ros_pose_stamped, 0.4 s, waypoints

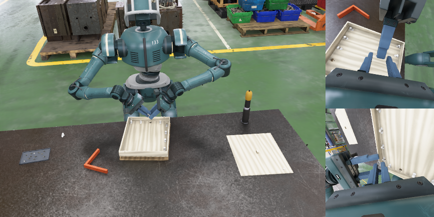R 411 -10 154, 0 71 -71, 1 -71 -71, 9. L 411 8 147, 0 -70 -71, -100 -1 0, 39. Base. Camera 1712 16 1035, -84 4 -55, 7 100 -4
right_pose: {position: {x: 0.4106, y: -0.0100, z: 0.1540}, orientation: {x: -0.924, y: -0.004, z: 0.000, w: 0.382}}
right_gripper: {position: 0.0092}
left_pose: {position: {x: 0.4112, y: 0.0082, z: 0.1474}, orientation: {x: 0.656, y: -0.652, z: 0.269, w: 0.270}}
left_gripper: {position: 0.0389}
base: {forward: 0.0000, left: 0.0000, turn_left: 0.000}

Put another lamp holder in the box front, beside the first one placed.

right_pose: {position: {x: 0.4108, y: -0.0104, z: 0.1548}, orientation: {x: -0.924, y: -0.004, z: -0.001, w: 0.382}}
right_gripper: {position: 0.0000}
left_pose: {position: {x: 0.4110, y: 0.0156, z: 0.1531}, orientation: {x: 0.656, y: -0.652, z: 0.269, w: 0.270}}
